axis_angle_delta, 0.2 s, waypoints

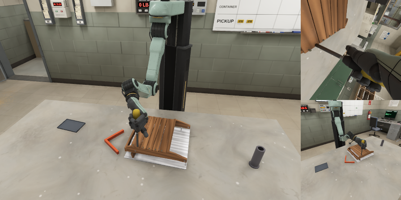R 744 347 216, 92 21 -33, -26 96 -13, 0, tips 79 115 95, 28 41 86, 7 39 84, -15 35 74. Base. Camera 1147 823 768, -64 -56 -53, -65 76 -1

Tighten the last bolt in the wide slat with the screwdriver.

position: 0.0 0.0 -0.4; rotation: 0.82 0.58 0.00 0.3; thumb: 0.0 -0.1 0.0; index: 0.0 0.0 -0.3; middle: 0.0 0.2 -0.6; ring: 0.0 0.3 -0.6
base: 0.0 0.0 0.0
